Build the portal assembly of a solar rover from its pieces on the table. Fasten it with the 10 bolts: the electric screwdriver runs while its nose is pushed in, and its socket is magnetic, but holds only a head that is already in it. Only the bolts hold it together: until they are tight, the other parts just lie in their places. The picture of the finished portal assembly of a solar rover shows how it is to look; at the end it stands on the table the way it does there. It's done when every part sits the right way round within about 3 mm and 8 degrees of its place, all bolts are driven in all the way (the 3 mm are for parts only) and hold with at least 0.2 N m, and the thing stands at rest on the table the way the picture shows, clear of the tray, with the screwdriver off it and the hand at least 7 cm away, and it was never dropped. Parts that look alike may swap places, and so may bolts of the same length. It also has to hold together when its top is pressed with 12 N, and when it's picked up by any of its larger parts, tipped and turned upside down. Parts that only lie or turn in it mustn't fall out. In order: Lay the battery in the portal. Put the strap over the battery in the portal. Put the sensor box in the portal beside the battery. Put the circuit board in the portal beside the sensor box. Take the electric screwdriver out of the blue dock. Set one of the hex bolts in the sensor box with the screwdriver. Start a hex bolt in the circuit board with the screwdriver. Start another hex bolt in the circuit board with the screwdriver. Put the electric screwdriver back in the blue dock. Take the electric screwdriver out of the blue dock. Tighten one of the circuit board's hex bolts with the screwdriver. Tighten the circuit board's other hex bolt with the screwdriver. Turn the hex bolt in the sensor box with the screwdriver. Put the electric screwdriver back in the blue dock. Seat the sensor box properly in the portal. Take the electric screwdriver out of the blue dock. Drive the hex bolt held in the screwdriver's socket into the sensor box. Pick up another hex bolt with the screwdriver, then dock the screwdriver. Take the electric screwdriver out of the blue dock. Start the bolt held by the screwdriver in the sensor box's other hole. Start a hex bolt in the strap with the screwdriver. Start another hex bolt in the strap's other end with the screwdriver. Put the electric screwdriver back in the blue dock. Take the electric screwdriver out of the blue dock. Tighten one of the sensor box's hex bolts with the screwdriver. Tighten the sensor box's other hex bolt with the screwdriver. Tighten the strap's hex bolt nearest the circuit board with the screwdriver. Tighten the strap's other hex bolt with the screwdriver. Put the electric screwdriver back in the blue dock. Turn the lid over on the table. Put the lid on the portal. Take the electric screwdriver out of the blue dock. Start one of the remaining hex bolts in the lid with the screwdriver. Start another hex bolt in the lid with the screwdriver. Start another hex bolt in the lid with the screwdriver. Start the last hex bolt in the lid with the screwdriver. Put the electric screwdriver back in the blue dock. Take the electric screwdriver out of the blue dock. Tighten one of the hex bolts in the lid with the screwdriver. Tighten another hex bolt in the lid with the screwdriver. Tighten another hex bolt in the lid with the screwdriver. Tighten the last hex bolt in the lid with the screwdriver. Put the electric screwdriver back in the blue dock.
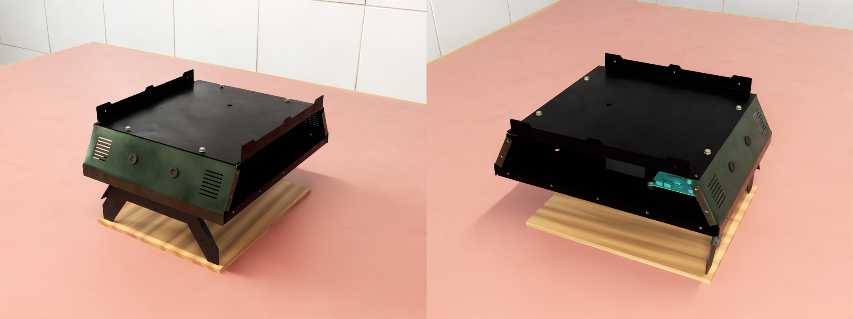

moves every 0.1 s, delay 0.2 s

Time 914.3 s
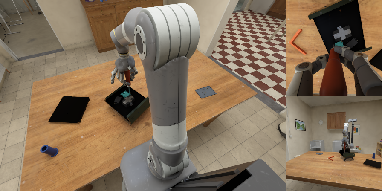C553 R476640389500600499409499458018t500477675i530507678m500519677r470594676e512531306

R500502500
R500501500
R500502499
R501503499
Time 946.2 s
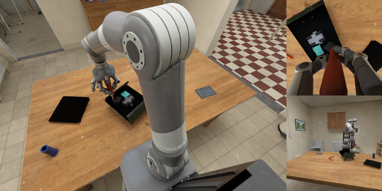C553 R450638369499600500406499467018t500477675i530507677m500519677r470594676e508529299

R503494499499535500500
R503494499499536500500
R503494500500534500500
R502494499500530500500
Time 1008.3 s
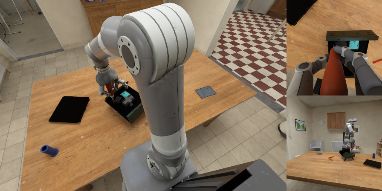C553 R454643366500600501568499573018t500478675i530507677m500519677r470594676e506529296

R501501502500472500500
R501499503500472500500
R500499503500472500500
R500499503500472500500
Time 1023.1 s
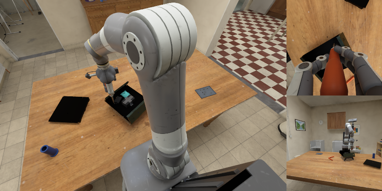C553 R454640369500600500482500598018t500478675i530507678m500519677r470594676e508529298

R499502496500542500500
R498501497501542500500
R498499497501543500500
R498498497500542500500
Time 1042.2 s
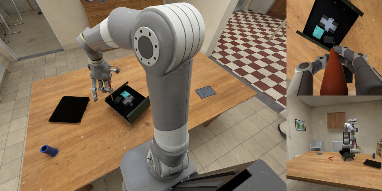C553 R448634367500600499474499403018t500478675i530507678m500519677r470594676e512529301

R503502503500541500500
R503503503500542500500
R504503502500542499500
R504502501500542500500
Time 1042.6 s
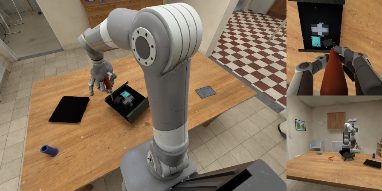C553 R448635369499600500427499431018t500478675i530507678m500519677r470594676e511529301

R504502501500542500500
R504501501500542500500
R504502501500542500500
R504502499500542500500
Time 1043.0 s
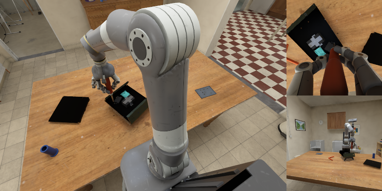C553 R450636370499600500400499490018t500478675i530507678m500519677r470594676e510529301

R504502498500542500500
R504502498500542500500
R504502498500543500500
R503502497500542500500
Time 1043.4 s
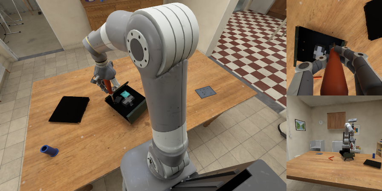C553 R452638370500600500415499553018t500478675i530507678m500519677r470594676e509529300

R502502497500542500500
R501503496500542500500
R501503496500542501500
R501503496500542501500
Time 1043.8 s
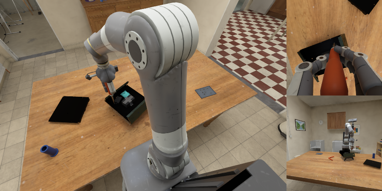C553 R453639369500600501466499594018t500478675i530507678m500519677r470594676e509529299

R500502496500542500500
R499501495500543500500
R499500495500542500500
R499499496500542500500
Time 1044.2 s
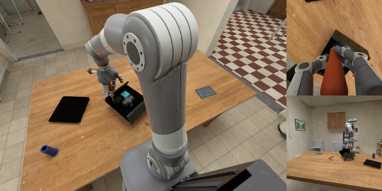C553 R454641368500600501531499595018t500478675i530507678m500519677r470594676e508529297

R497499497500542500500
R497499498500542500500
R497499497500542500500
R497499498500543500500
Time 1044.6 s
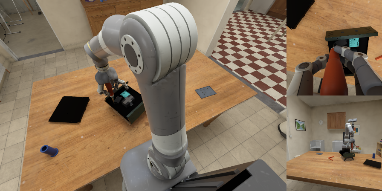C553 R454642365500600500583499556018t500478675i530507678m500519677r470594676e507528296

R496499499500543500500
R496499500500542500500
R497499501501538500500
R497499501501533500500
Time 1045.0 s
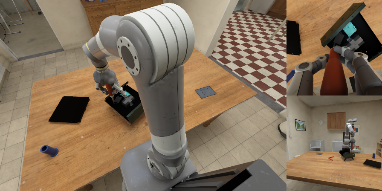C553 R452642364501600500600499493018t500478675i530507678m500519677r470594676e506528295

R498499500500526500500
R499499500500519500500
R499499500500512500500
hold
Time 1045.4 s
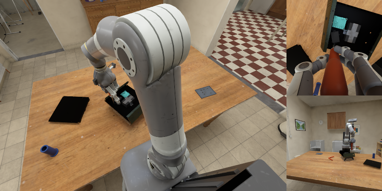C553 R450642364501600500583500445018t500478675i530507678m500519677r470594676e505529295

R500499500
hold
hold
hold
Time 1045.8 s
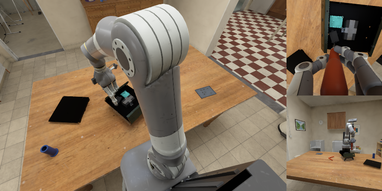C553 R450642364501600500577499436018t500478675i530507678m500519677r470594676e504529295

hold
hold
R500499500500501500500
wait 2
R501499501
R501500501
R500501501
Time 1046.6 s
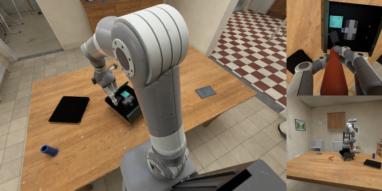C553 R450642364500600500576499436018t500478675i530507678m500519677r470594676e504529295

hold
R500501500
hold
hold
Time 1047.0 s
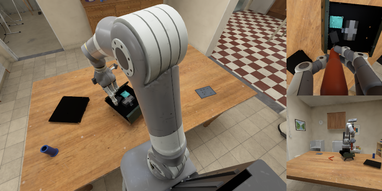C553 R450642365501600500576499436018t500478675i530507678m500519677r470594676e504529295

R500500500
hold
hold
hold
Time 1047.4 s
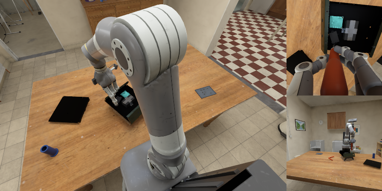C553 R450643365501600500576499436018t500478675i530507677m500519677r470594676e504529295

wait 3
R500499500500498500500
R501499499500494500500
R501499499500490500500
R502499499500485500500
R502499499500480500500
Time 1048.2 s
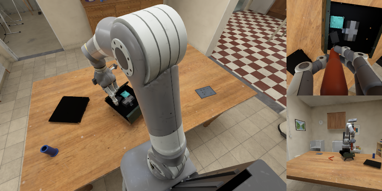C553 R450643365501600500579499439018t500478675i530507677m500519677r470594676e504529295

R502500499500475500500
R502500499500473500500
R503500500500472500500
R503500500500472500500
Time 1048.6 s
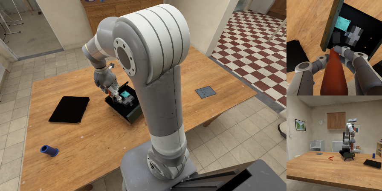C553 R451643365501600500594499465018t500478675i530507677m500519677r470594676e505529295

R503499500499472500500
R503499501499472500500
R502499501500472500500
R502499501500472500500
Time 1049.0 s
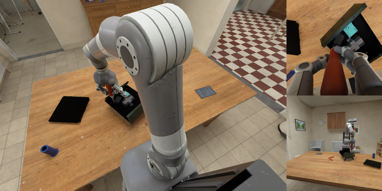C553 R452643365501600500600499509018t500478675i530507677m500519677r470594676e506529296

R503499502500472500500
R502499502500472500500
R502499502500473500500
R502499503500473500500
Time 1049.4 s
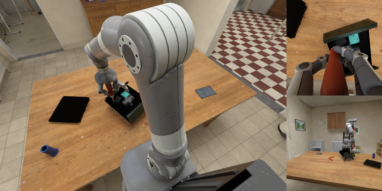C553 R453643366501600501586499550018t500478675i530507677m500519677r470594676e507529296

R501499502500472500500
R501499502500472500500
R501499502500472500500
R501499502500472500500
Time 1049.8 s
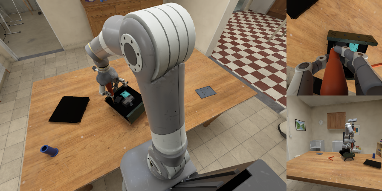C553 R454643367500600500557499582018t500478675i530507677m500519677r470594676e507529297

R501498503500472500500
R501498503500472501500
R500499503500472501500
R499499502500472500500
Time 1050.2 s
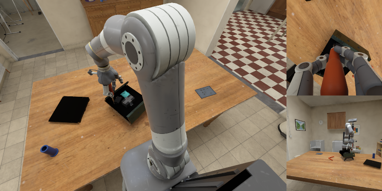C553 R454643368500600500516499599018t500478675i530507677m500519677r470594676e508529298

R499499502500472500500
R499498502501473500500
R499498502501472500500
R499498502500472500500
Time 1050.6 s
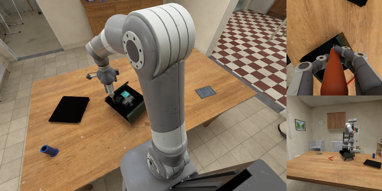C553 R454643369500600500473500596018t500478675i530507677m500519677r470594676e508529300

R499499502500473500500
R498499501500472500500
R497499500500472500500
R498500501500472500500
